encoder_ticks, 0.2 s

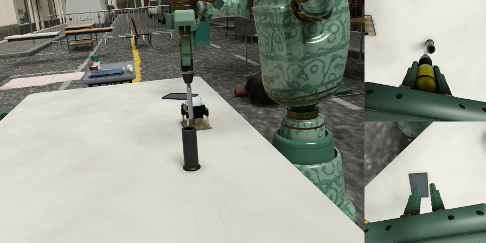R joints 93 52 -71 125 141 -130 147, 406 -212 235, 0 0 -100, 45 89 0, 20. L joints 120 58 -101 70 138 -119 40, 556 459 289, 3 -1 -100, 21 98 0, 31. Torso joints 274. Base. Camera 720 1387 428, -14 -94 -31, -98 17 -8
3108,2640,1238,3474,3656,568,3721,20,3408,2708,898,2847,3623,691,2508,31,274,0,0,2048

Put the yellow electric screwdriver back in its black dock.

3107,2640,1238,3475,3656,568,3721,20,3407,2707,899,2843,3623,691,2505,21,274,0,0,2048
